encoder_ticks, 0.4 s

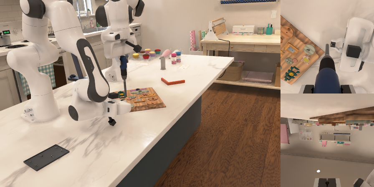R joints -11 27 4 142 92 79 11, 484 -225 102, 21 97 -15, -98 21 0, 2. L joints 22 37 42 80 -25 73 61, 489 -200 299, 1 0 -100, -9 -100 0, 35. Camera 1167 -1151 567, -50 80 -35, 86 51 -6
1918,2350,2092,3668,3099,2946,2175,2,2296,2467,2528,2959,1758,2874,2737,35

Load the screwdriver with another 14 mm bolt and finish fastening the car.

1929,2344,2105,3673,3129,2934,2175,0,2296,2467,2529,2959,1759,2874,2737,25
